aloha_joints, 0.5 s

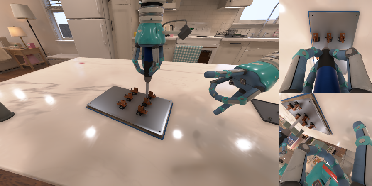R joints 23 38 -13 103 97 -90 -154, 389 -181 108, -16 80 -57, -98 -20 0, 0, tips 0 -5 111, 75 0 122, 0 6 111, -83 0 119. L joints 89 22 -74 79 -91 88 -81, 466 3 152, 0 -1 -100, -91 -41 0, 24, tips 0 20 121, 17 0 121, 0 -17 121, -20 0 121. Torso joints 412. Base. Camera 165 7 262, 83 7 -56, 8 -100 0
[1.549, 0.381, -1.296, 1.384, -1.596, 1.531, -1.416, 0.19, 0.000, 0.020, 0.121, 0.017, 0.000, 0.121, 0.000, -0.017, 0.121, -0.020, 0.000, 0.121, 0.399, 0.655, -0.226, 1.799, 1.686, -1.579, -2.693, 0.00, 0.000, -0.005, 0.111, 0.075, 0.000, 0.122, 0.000, 0.006, 0.111, -0.083, 0.000, 0.119, 0.412, 0.000, 0.000, 0.000]

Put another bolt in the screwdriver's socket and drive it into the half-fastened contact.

[1.544, 0.378, -1.301, 1.379, -1.595, 1.530, -1.421, 0.07, 0.000, -0.008, 0.102, -0.022, 0.000, 0.088, 0.000, 0.021, 0.089, 0.020, 0.000, 0.090, 0.401, 0.655, -0.226, 1.797, 1.686, -1.580, -2.692, 0.00, 0.000, -0.001, 0.107, 0.076, 0.000, 0.122, 0.000, -0.001, 0.105, -0.085, 0.000, 0.118, 0.411, 0.000, 0.000, 0.000]
